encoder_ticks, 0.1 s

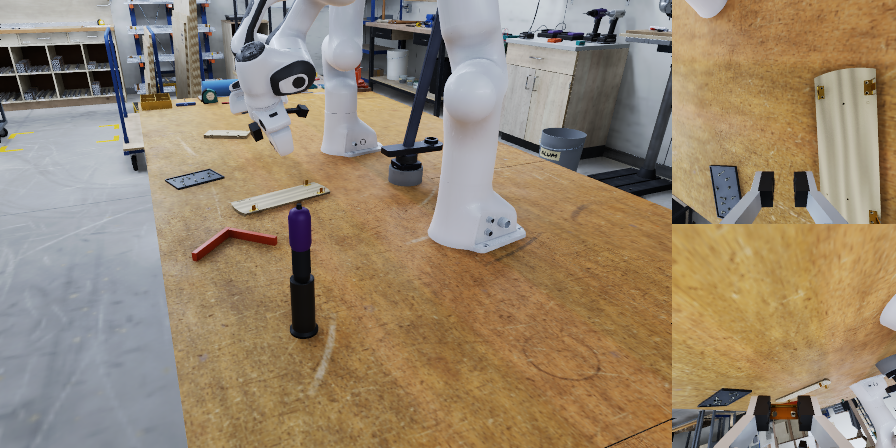R joints -11 -8 -23 166 33 44 -126, 313 -464 113, -1 51 -86, -90 36 22, 22. L joints 44 13 4 134 49 35 13, 376 -56 142, -26 -39 -89, -14 92 -36, 16. Camera 692 1173 509, -33 -84 -44, -93 37 0
1918,1956,1788,3938,2419,2554,610,22,2550,2199,2098,3575,2604,2449,2191,16

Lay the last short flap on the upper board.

1971,1951,1813,3935,2506,2588,577,0,2543,2195,2115,3542,2658,2383,2117,16
